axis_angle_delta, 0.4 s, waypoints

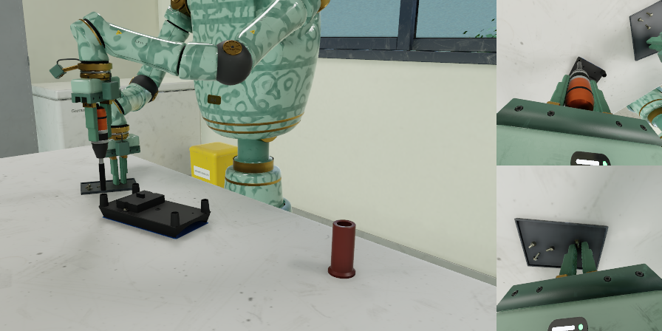R 386 -124 18, 0 -1 -100, -100 7 0, 11. L 525 82 194, 0 -1 -100, -87 -50 0, 36. Base. Camera 968 1070 395, -64 -72 -25, -75 66 0

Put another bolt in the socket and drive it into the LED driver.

right position: 0.0 0.0 -0.4; rotation: 0.32 -0.91 -0.26 0.1
left position: 0.0 -0.1 0.3; rotation: -0.28 0.79 0.55 0.1; gripper: 2.7
base: 0.0 0.0 0.0
